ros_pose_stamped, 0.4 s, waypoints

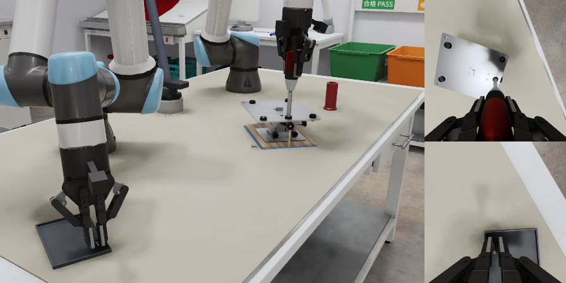R 438 -736 33, 20 -12 -97, -48 -88 1, 10. L 494 -84 218, -2 0 -100, 88 -47 -2, 38. Camera 962 -1166 433, -52 78 -34, 83 56 0
right_pose: {position: {x: 0.4378, y: -0.7359, z: 0.0326}, orientation: {x: 0.962, y: -0.246, z: 0.114, w: 0.035}}
right_gripper: {position: 0.0095}
left_pose: {position: {x: 0.4938, y: -0.0842, z: 0.2185}, orientation: {x: -0.857, y: -0.514, z: 0.009, w: 0.005}}
left_gripper: {position: 0.0378}

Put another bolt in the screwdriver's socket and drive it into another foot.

right_pose: {position: {x: 0.4386, y: -0.7354, z: 0.0296}, orientation: {x: 0.962, y: -0.246, z: 0.114, w: 0.034}}
right_gripper: {position: 0.0100}
left_pose: {position: {x: 0.4941, y: -0.0836, z: 0.2143}, orientation: {x: -0.858, y: -0.514, z: 0.006, w: 0.005}}
left_gripper: {position: 0.0280}
